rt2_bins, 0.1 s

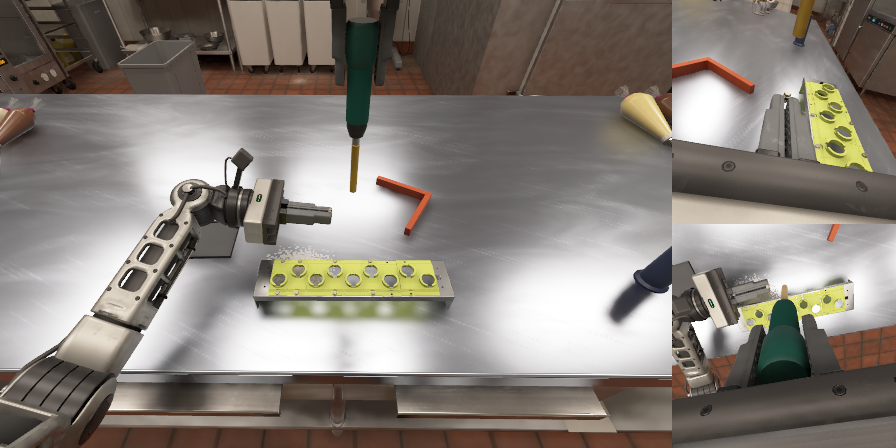R 486 -27 323, 2 1 -100, 0 -100 -1, 34. L 484 20 99, 0 -99 -13, -100 0 1, 2. Base. Head 0 45. Camera 122 0 440, 71 0 -71, 0 -100 0

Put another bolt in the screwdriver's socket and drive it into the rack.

0 127 132 125 128 128 128 198 128 128 128 126 127 126 245 128 128 128 128 128
